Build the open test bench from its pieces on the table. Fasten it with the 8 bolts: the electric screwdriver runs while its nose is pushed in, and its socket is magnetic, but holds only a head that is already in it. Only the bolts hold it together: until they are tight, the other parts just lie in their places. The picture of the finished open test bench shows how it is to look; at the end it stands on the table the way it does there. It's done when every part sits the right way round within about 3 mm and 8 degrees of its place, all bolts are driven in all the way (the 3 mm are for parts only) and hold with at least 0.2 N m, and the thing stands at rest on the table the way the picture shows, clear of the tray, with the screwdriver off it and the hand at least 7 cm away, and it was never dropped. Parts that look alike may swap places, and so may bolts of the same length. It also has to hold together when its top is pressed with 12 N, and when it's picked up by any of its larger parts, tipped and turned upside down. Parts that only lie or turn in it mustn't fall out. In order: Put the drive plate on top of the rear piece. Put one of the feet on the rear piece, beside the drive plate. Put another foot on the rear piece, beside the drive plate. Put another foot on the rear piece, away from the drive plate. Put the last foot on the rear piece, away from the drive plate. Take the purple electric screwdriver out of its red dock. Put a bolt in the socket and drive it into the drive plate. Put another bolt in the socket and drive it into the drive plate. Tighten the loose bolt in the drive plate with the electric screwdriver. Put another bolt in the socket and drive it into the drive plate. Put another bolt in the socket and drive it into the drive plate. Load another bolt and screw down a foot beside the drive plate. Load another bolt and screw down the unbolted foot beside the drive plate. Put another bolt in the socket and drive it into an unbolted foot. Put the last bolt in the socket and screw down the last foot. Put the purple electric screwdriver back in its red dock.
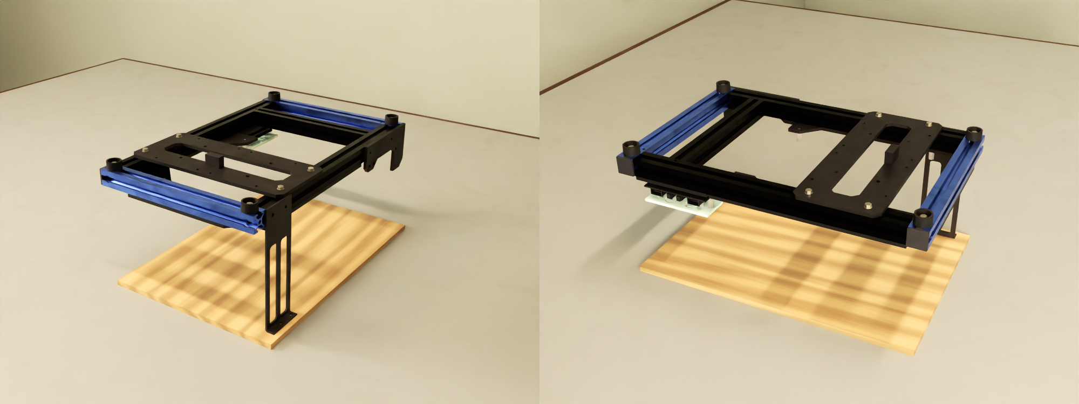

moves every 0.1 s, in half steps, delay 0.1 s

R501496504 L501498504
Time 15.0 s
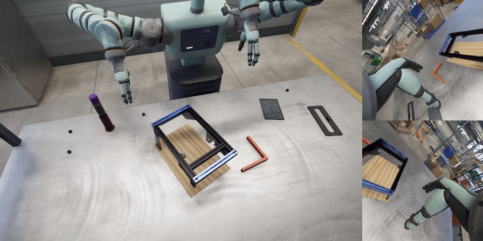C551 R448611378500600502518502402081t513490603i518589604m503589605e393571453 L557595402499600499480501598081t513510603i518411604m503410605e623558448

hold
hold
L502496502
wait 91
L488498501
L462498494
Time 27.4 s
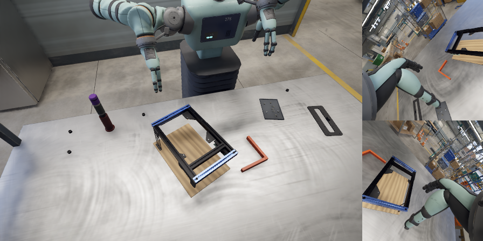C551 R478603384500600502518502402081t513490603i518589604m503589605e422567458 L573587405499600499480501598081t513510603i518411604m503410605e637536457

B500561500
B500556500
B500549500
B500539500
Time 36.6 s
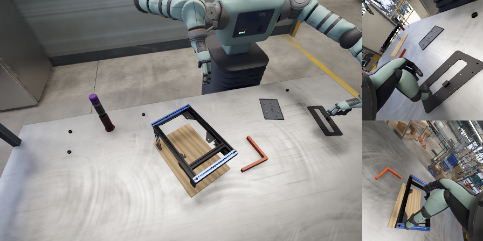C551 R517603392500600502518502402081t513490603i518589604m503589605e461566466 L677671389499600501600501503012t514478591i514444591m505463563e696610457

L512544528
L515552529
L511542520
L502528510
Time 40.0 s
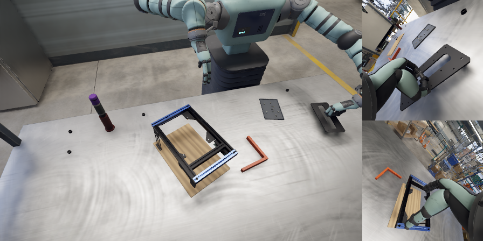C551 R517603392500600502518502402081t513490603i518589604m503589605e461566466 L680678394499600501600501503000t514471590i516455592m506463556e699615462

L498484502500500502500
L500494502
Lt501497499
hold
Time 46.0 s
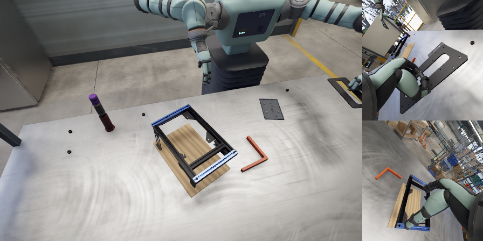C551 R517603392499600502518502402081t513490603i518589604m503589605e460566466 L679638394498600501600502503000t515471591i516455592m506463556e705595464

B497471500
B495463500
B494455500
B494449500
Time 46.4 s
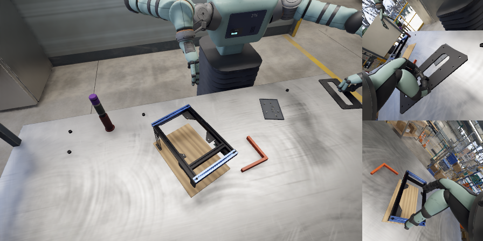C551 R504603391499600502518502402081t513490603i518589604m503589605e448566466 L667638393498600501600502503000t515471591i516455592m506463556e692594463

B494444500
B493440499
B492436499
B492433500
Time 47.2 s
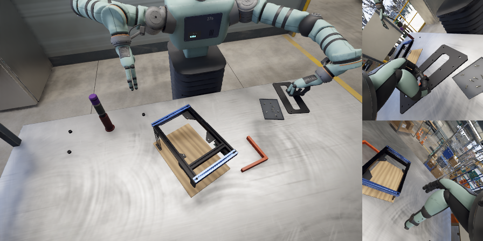C551 R449603387500600502518502402081t513490603i518589604m503589605e394566461 L612638389498600501600502503000t515471591i516455592m506463556e638595459

B492437499
B492441499
B493445500
B494451500
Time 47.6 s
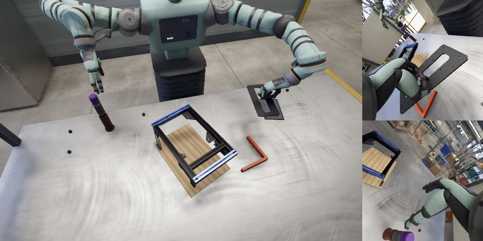C551 R420604385500600502517502402081t513490603i518589604m503589605e365566459 L583638386499600501600501503000t515471591i516455592m506463556e609595457

B495457500
B496464500
B497472500
B498481500
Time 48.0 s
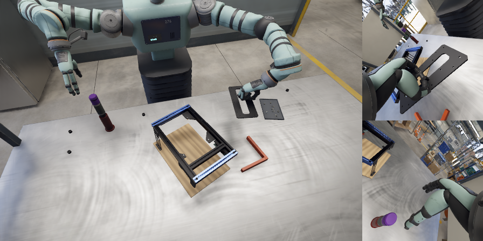C551 R400604383500600502517502402081t513490603i518589604m503589605e346566457 L563638385499600501600501503000t515471591i516455592m506463556e590595455

B499489500
hold
hold
hold
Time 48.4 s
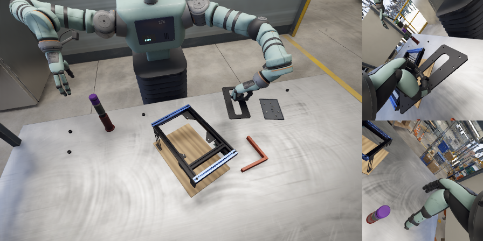C551 R395604383500600502517502402081t513490603i518589604m503589605e340566457 L558638384498600501600501503000t515471591i516455592m506463556e584595455

hold
hold
hold
hold
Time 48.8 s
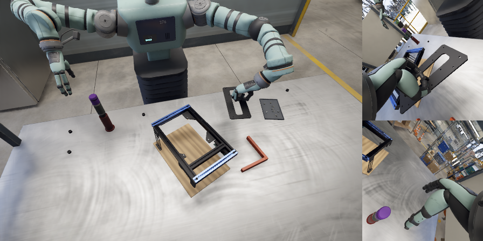C551 R395603383500600502517502402081t513490603i518589604m503589605e340566457 L558638384498600501600502503000t515471591i516455592m506463556e584595454

hold
hold
hold
hold
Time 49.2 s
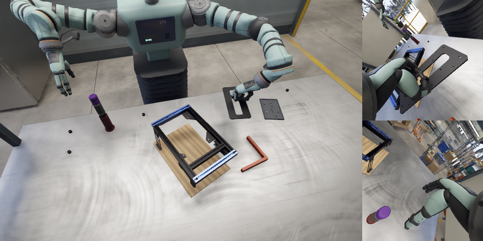C551 R395603383500600502517502402081t513490603i518589604m503589605e340566457 L558638384498600501600502503000t515471591i516455592m506463556e584595454

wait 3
L496498501500496500500
L490498500500490500500
L481498498500480502500
L472498496498472502500
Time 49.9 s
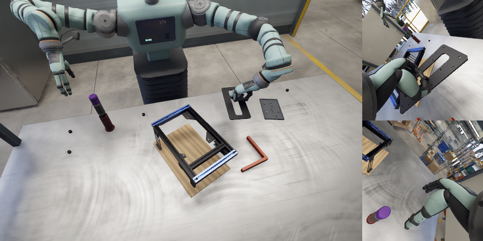C551 R395603383500600502517502402081t513490603i518589604m503589605e340566457 L557638384498600502600502506000t515471591i516455592m506463556e585595455

L468500495498466502500i500504498
L466500493500462502500
L463500492500462502500
L461500492498464502500
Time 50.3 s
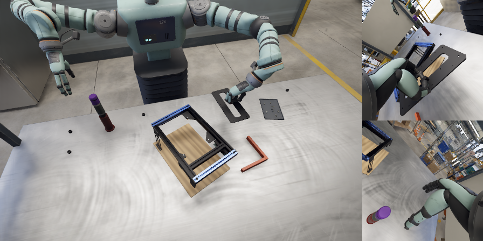C551 R395603383500600502517502402081t513490603i518589604m503589605e340566457 L550639382497600501595503531000t515471591i516456592m506463556e587595458

L464500494498462502500
L464500494498462502500t500497499
L464500494498462502500
L464500494498462502500
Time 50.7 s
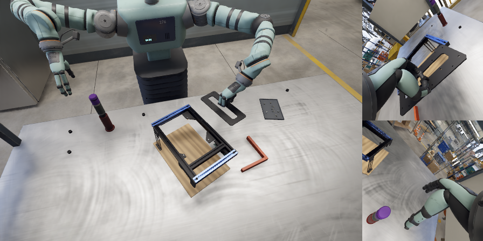C551 R395603383500600502517502402081t513490603i518589604m503589605e340566457 L542639381496600500582504557000t515471591i516456592m506463556e588594460

L463500492498464500500
L463500492498464500500
L465500491498462502500e490482484
L464502494498462502500
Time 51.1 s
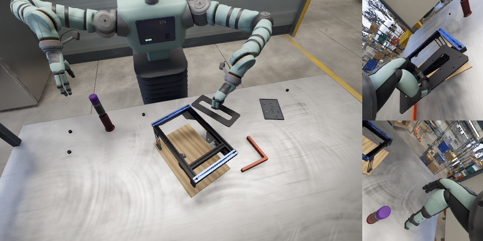C551 R395603383500600502517502402081t513490603i518589604m503589605e340566457 L534640379495600498563505578000t515471591i516456592m506463556e587591459

L464502494498462502500
L464498494498462500500t500496499
L464498494498462500500
L464500494498462500500
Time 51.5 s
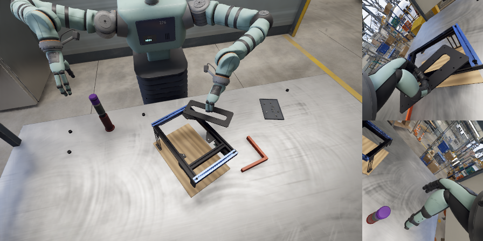C551 R395603383500600502517502402081t513490603i518589604m503589605e340566457 L525641377495600496538506592000t515471591i516456591m506463556e584588454

L461500492498462502500
L461502492498462502500
L464502494498462500500
L466500493498462500500
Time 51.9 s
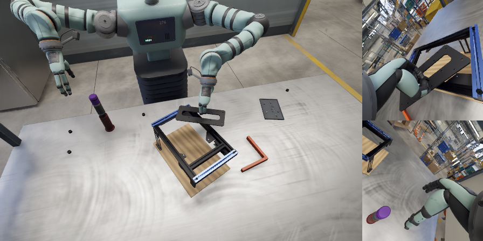C551 R395603383500600502517502402081t513490603i518589604m503589605e340566457 L517642375495600494510507599000t515470591i516456592m506463556e578589447

L466500493498462500500
L464498494498462498500
L462500494498462500500
L464500494498462500500
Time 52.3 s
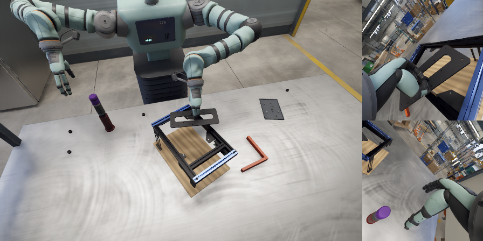C551 R395603383500600502517502402081t513490603i518589604m503589605e340566457 L509643373498600492481508598000t515470591i516456592m506463556e568589438

L463500492498462498500
L464502494498462498500
L466500495498464500500
L470500494498466500500
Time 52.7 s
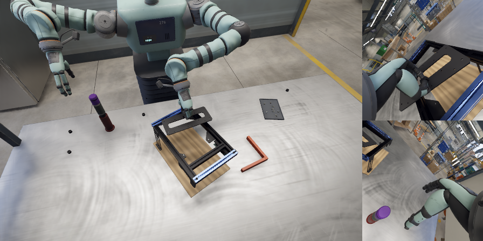C551 R395603383500600502517502402081t513490603i518589604m503589605e340566457 L500644371500600490454509588000t515470591i516456591m506463556e554588430

L476498495498474500500
L485498499498484500500
L494498501500490500500
L498496502
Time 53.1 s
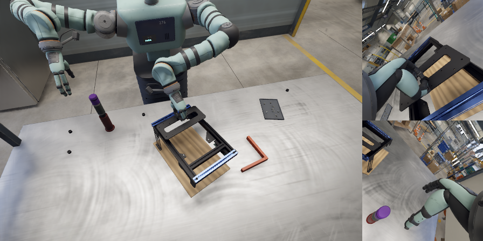C551 R395604383500600502517502402081t513490603i518589604m503589605e340566457 L495644369502599490438509578000t515470591i516456591m506463556e544587426

hold
hold
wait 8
Lt501497498
hold
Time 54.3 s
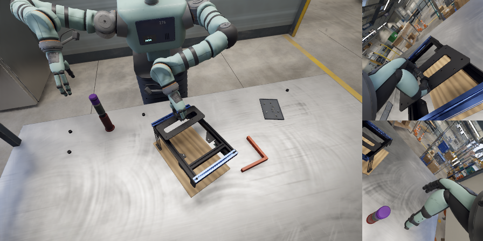C551 R395603383500600502517502402081t513490603i518589604m503589605e340566457 L494644369503599490436509576000t515470591i516456591m506463556e542587426

hold
hold
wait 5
L502502502
L502508502500502502500
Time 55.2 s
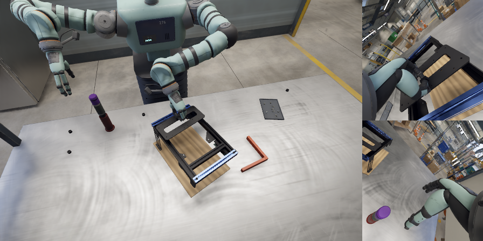C551 R395603383500600502517502402081t513490603i518589604m503589605e340566457 L494644369503599490436509576000t515470591i516456591m506463556e542587426

L503514503501504506500
L503516503499504506500
L503514503
L502510502500500502500
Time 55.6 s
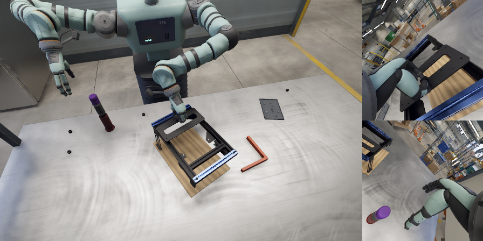C551 R395604383500600502517502402081t513490603i518589604m503589605e340566457 L494647369500600491437507577000t515470591i516456591m506463556e544589426

L500506502
L500502502
hold
hold
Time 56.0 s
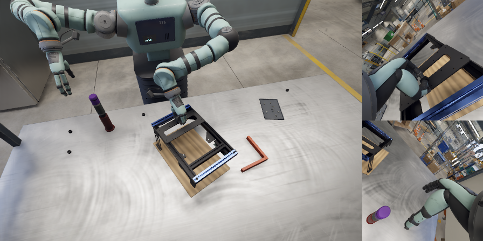C551 R395603383500600502517502402081t513490603i518589604m503589605e340566457 L494650369498600491437506577000t515470591i516456591m506463556e544591426

hold
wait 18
Lt500497499
hold
hold
